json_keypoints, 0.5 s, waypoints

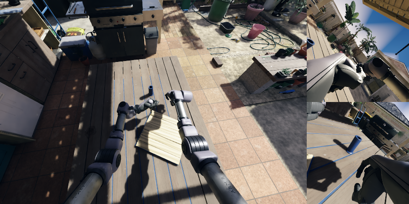R 684 -135 820, 0 1 -100, 87 49 0, 5, tips 15 32 108, 22 61 110, 5 44 74, -11 40 66, -27 37 59. L 567 -41 953, -35 -93 10, -93 35 -8, 0, tips 35 -63 104, 21 -37 69, 5 -36 69, -11 -32 63, -26 -32 57. Base. Head 0 60. Camera 227 0 1595, 50 0 -87, 0 -100 0
{"right": {"points": [684.5, -135.8, 939.8, 673.3, -141.1, 819.8, 695.5, -128.7, 819.8], "thumb": [15.4, 31.9, 108.4], "index": [22.1, 61.0, 109.7], "middle": [5.0, 43.6, 74.2], "ring": [-11.3, 40.3, 65.7], "little": [-27.0, 37.3, 59.5]}, "left": {"points": [609.9, 70.1, 941.5, 558.1, -38.0, 952.6, 576.8, -45.0, 954.2], "thumb": [35.2, -62.5, 103.5], "index": [21.0, -36.6, 69.4], "middle": [5.0, -35.7, 68.7], "ring": [-10.6, -31.9, 63.3], "little": [-26.0, -32.4, 57.4]}, "base": [0.0, 0.0, 0.000], "head": [-0.002, 1.048]}

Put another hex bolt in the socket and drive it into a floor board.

{"right": {"points": [684.4, -135.7, 939.6, 672.9, -141.0, 819.6, 695.1, -128.5, 819.6], "thumb": [15.5, 32.0, 108.7], "index": [21.9, 61.0, 110.0], "middle": [5.0, 43.8, 73.4], "ring": [-11.4, 40.4, 65.5], "little": [-27.2, 37.1, 58.8]}, "left": {"points": [609.0, 71.1, 938.0, 557.1, -37.0, 949.7, 575.8, -43.9, 951.2], "thumb": [34.4, -64.7, 102.1], "index": [19.0, -43.7, 56.4], "middle": [8.0, -43.5, 57.9], "ring": [-9.6, -44.5, 55.2], "little": [-25.9, -41.2, 48.7]}, "base": [-0.2, 0.1, 0.000]}
